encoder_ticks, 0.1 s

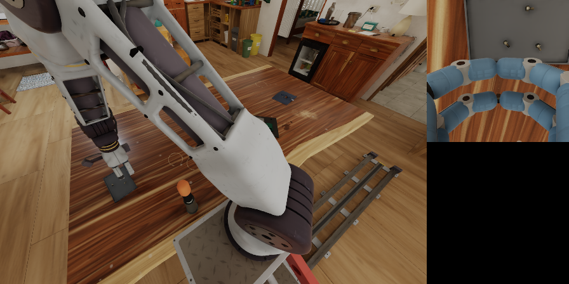R joints -29 40 110 18 32 4, 719 295 833, -9 14 -99, 98 19 -6, 0, tips 19 -7 130, 18 6 130, -18 9 131, -18 -9 131. Torso joints 407. Base. Head -34 50. Camera 277 147 1373, 53 -36 -77, -56 -83 0
1713,2504,3295,2256,2415,2089,0,19,-7,130,18,6,130,-18,9,131,-18,-9,131,407,0,0,2048,1660,2617

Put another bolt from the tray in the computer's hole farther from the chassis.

1771,2494,3323,2296,2440,2046,0,19,-6,130,18,5,129,-18,5,129,-18,-5,129,407,0,0,2048,1661,2617
